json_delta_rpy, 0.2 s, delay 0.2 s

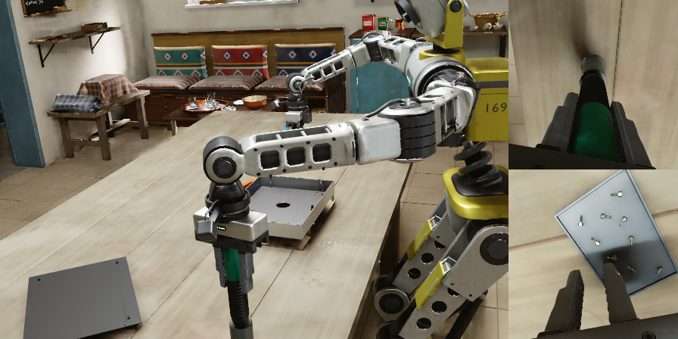R 429 -430 66, 0 3 -100, -21 -98 -3, 21. L 432 593 167, -1 0 -100, 92 -39 -1, 32. Base. Camera 238 1359 647, 18 -92 -34, -98 -16 -7

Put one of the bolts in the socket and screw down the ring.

{"right": {"position": {"x": -0.9, "y": 0.0, "z": -1.3}, "rotation": {"roll": 0.2, "pitch": 0.2, "yaw": -8.1}, "grip": 0.15}, "left": {"grip": 0.00}}
